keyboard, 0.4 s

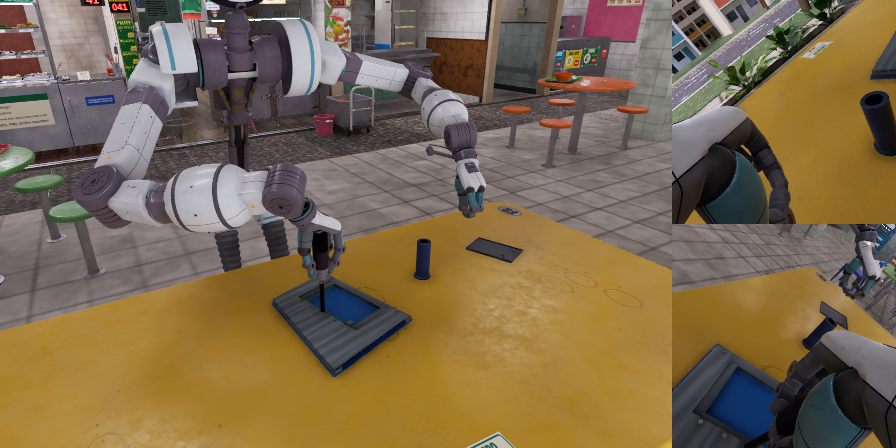R -51 549 959, -3 100 -4, 71 5 70, 23, tips 21 31 152, 33 72 153, 9 77 154. L 378 563 1261, 2 100 -9, -20 10 97, 0, tips 25 -51 133, 28 -66 135, 9 -55 81. Base. Camera 1458, -1 42 91, 100 3 0

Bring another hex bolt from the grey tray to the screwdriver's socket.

R> x15 L> a33 r29 s4 k2 e16 l1 index 0 -1 1
